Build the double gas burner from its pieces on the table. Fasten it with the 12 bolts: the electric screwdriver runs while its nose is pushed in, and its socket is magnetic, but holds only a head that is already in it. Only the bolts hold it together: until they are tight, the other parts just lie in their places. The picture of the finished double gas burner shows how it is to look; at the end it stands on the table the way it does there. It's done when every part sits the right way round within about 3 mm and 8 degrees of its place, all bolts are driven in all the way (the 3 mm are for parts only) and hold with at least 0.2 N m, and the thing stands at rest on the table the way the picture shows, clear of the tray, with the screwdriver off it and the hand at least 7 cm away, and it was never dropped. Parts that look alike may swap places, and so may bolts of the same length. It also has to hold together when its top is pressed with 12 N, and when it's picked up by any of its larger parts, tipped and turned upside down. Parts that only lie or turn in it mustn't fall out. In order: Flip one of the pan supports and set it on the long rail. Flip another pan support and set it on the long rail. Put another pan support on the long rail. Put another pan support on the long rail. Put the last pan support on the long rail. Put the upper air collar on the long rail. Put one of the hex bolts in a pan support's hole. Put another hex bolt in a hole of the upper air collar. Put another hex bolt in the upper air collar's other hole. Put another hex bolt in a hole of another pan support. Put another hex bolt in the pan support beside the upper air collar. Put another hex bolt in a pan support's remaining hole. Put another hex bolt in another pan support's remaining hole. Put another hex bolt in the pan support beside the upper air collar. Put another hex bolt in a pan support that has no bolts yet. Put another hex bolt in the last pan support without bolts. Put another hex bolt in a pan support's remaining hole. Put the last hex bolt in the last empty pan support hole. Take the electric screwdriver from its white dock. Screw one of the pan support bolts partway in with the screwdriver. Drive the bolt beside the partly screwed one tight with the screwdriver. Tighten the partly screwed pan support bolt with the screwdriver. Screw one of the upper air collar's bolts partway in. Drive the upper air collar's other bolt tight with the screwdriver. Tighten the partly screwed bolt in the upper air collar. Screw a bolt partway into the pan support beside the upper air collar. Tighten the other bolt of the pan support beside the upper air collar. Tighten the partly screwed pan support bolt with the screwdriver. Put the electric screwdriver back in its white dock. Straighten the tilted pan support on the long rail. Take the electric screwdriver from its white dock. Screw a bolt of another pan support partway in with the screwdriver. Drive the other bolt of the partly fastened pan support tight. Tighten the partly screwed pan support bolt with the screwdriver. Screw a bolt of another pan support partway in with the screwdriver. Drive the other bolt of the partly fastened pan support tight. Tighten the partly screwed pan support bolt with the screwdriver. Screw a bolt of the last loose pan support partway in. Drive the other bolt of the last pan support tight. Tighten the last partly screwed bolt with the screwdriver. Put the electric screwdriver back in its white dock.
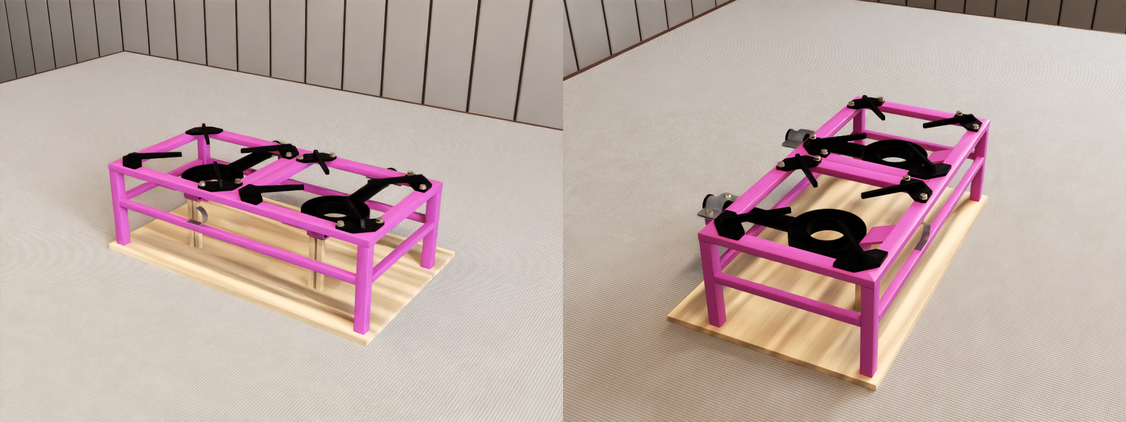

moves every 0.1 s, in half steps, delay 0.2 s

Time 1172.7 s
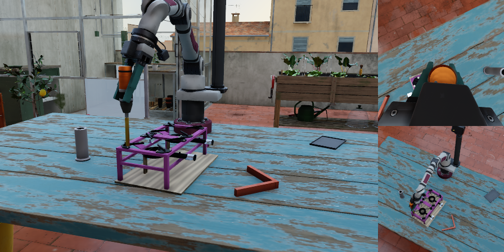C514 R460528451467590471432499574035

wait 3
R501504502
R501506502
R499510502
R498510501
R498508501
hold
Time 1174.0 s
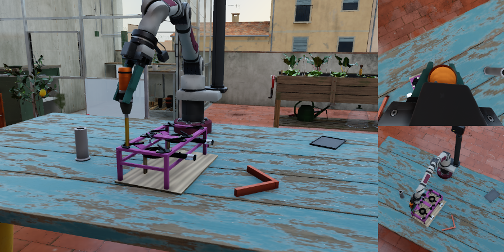C514 R459529451467590470432500574035

hold
hold
R501506502
hold
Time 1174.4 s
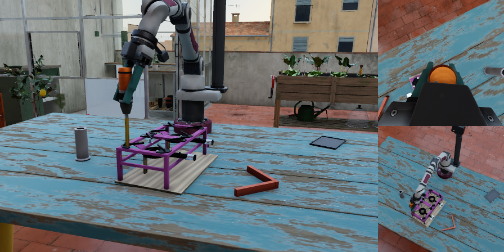C514 R459529451467590470432500574035

hold
R500502500
R500496500
R500492500
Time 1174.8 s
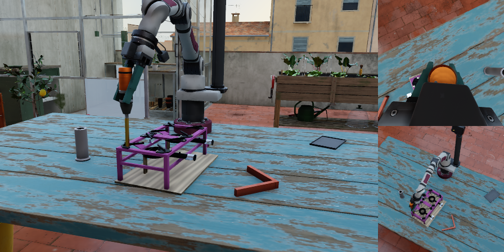C514 R460529452467590470432500574035

R500488500
R500480500
R500476500
R500478500
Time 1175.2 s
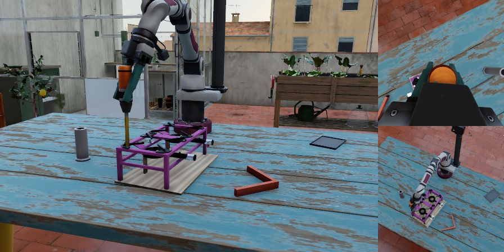C514 R459528451467590471432499574035

R500488500
hold
R500498500
hold
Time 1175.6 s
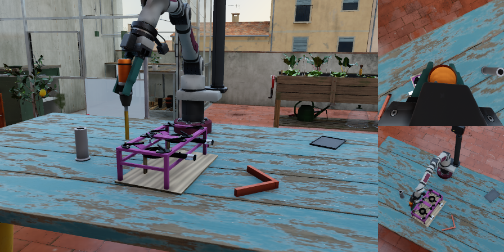C514 R459524451467590471432499574035

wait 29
R495498505500504500500
R487500514500510500500
R481500522500516500500
R477502527500520500500
R477504527500520500500
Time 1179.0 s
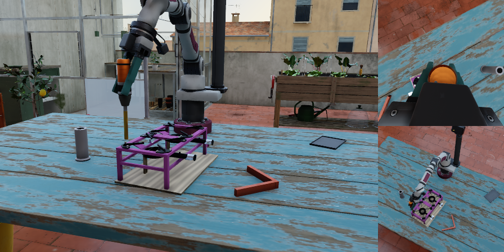C514 R458524453466590472435499576035

R483506521502516499500
R489504513502510499500
hold
R501500502
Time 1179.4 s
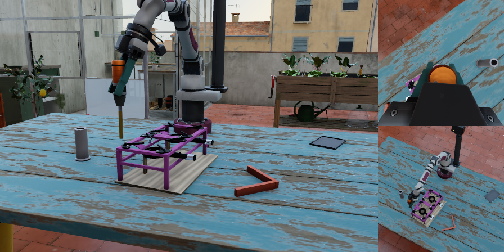C514 R454525458463590476445500583035

hold
hold
hold
hold
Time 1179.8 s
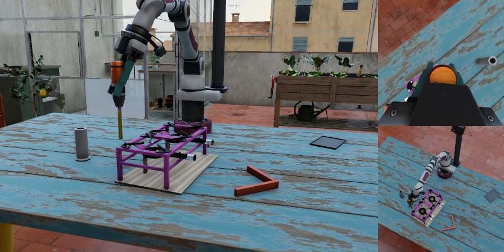C514 R453526459462590478448499585035

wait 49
R505498503
R514500504
R516500506
R514500504
R507502504
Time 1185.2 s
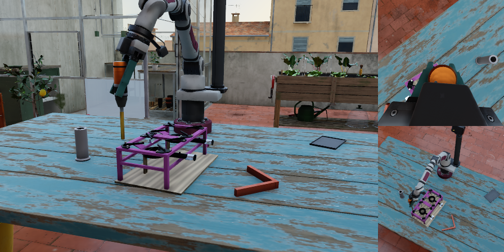C514 R455526459462590478448499585035

R502504501
hold
hold
hold
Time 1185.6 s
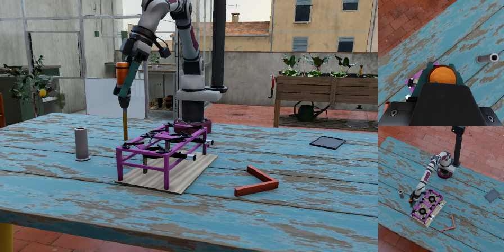C514 R456527460462590478448499585035

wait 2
R501500502
R501504502
R501506502
R498504501
R496502501
R496502501
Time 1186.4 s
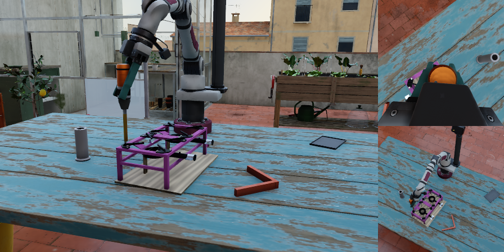C514 R456528460462590478447499585035

hold
R498502501
hold
hold
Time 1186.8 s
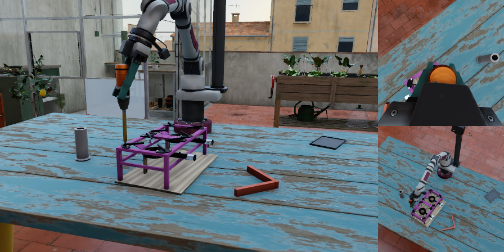C514 R456528460463590477447500585035

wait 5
R500500500
R500496500
R499492498
R499488498
R495486497
R488486495
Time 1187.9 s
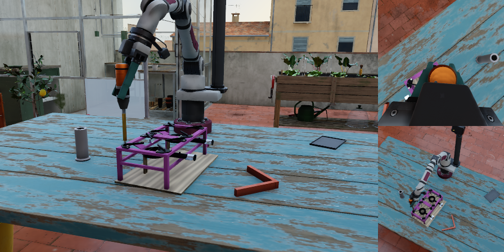C514 R456527460463590478448499585035

R488492495
hold
hold
hold
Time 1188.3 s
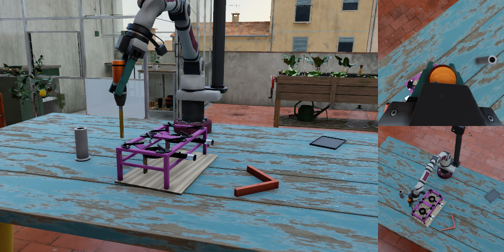C514 R454525459463590478447499585035

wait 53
R506500500
R511504503
R511506503
R509504502
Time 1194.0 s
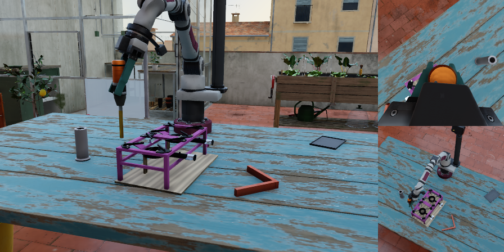C514 R454525459462590478448499585035

R505504503
R501504502
hold
hold
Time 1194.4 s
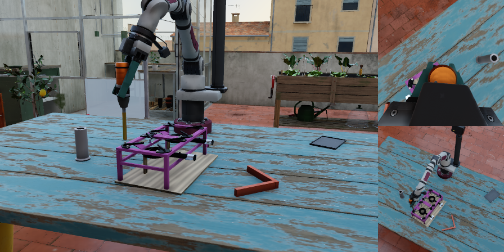C514 R456527460462590478447499585035

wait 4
R501500502
hold
hold
hold
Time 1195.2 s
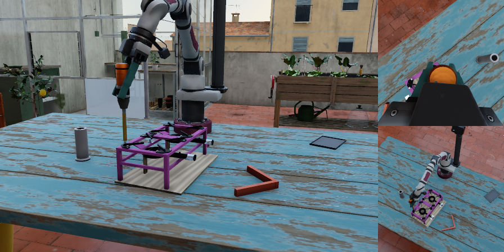C514 R456527460462590478447499585035

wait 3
R502502501
R502506501
R500504500
hold
R498504501
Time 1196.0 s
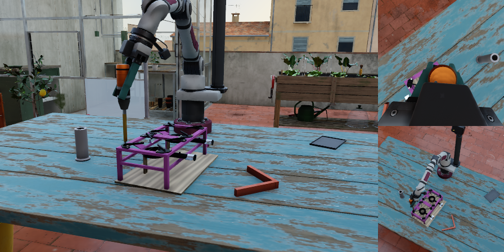C514 R456528460462590478447499585035

hold
R498504501
hold
hold
hold
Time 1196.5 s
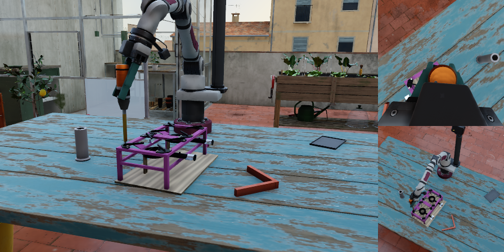C514 R456528460463590478447499585035

hold
hold
hold
R500504500
R499502498
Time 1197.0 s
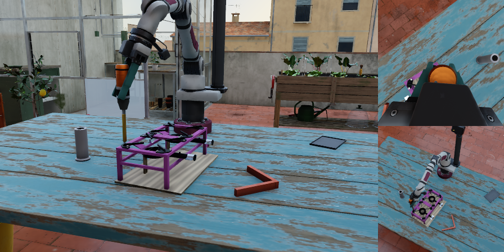C514 R456528460462590477447499585035

hold
R502502499
R502502501
hold
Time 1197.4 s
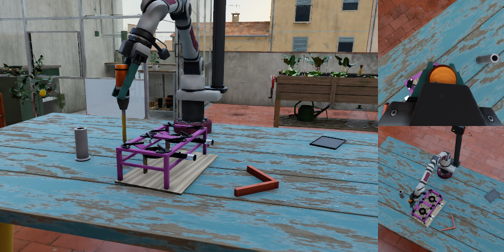C514 R456528460462590478447499585035

R501502504
hold
R499502502
R497500503
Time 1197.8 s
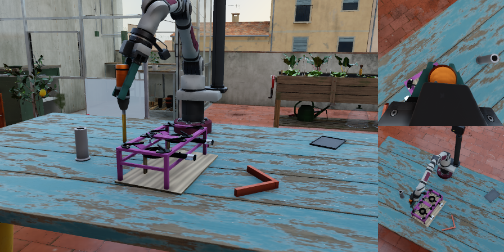C514 R456528460462590477447499585035

R496500501
R498502499
R499502498
R501500498
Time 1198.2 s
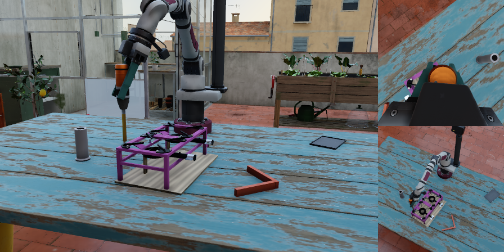C514 R455528460463590477447500585035

R502500499
R501502502
R501502504
hold
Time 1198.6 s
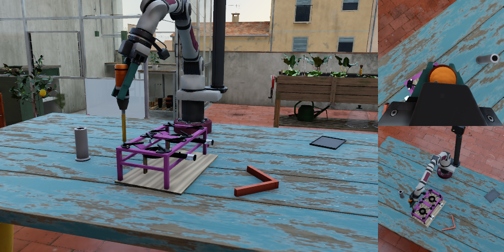C514 R455528460462590478448499585035

hold
hold
hold
hold
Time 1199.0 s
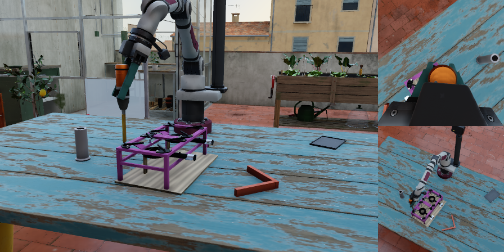C514 R455528460462590477448500585035

hold
hold
hold
R500498500
R500496500
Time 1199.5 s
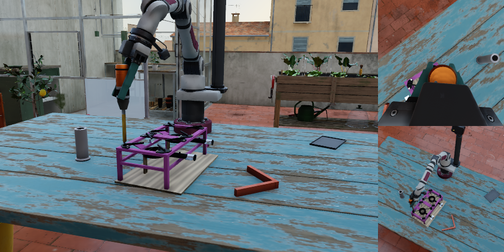C514 R456528460462590477448500585035

R500492500
R500486500
R493484496
R486486494
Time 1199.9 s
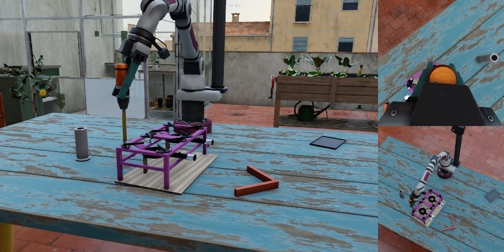C514 R456527460463590478448499585035

hold
R498496499
hold
hold
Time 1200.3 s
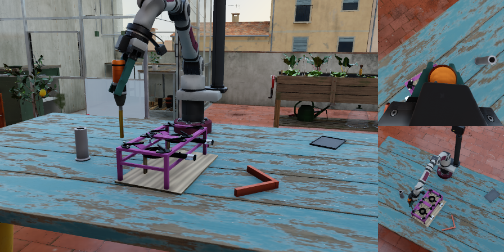C514 R454525459463590478448499585035

hold
hold
hold
hold
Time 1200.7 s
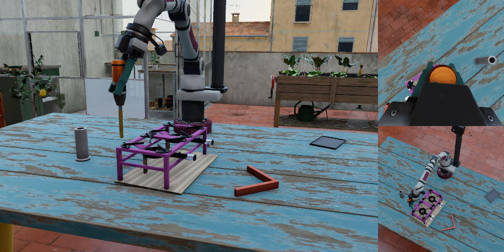C514 R454525459462590478447499585035

hold
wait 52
R499498498500496500500
R499498496500490500500
R499498496500480500500
